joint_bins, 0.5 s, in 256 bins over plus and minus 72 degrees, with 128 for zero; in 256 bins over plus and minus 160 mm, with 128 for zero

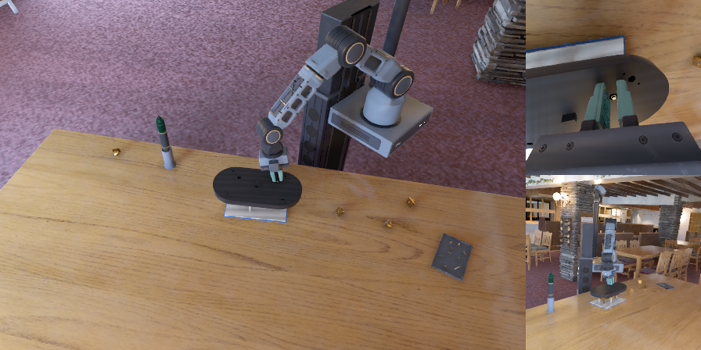R joints 104 46 91 13 49 113, -25 -483 117, 19 6 -98, 69 70 18, 13. Torso joints 530. Base. Camera 580 -1153 1088, -48 48 -73, 69 72 1

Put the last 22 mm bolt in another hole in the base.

128 123 128 127 132 129 36 128 128 128 128
